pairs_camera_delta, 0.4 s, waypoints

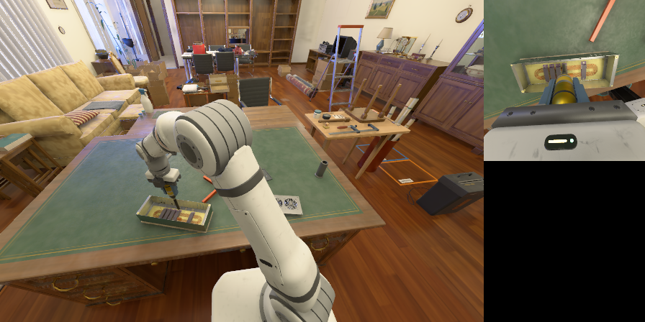R -297 128 675, 0 75 66, 99 11 -12, 33. Base. Camera 709, 0 -75 -66

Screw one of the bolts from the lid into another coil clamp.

position x=+0 y=+3 z=+2 rotation rx=+0.0 ry=+0.3 rz=+0.5 grip=-33 | base forward=+0 left=+0 turn_left=+0.0
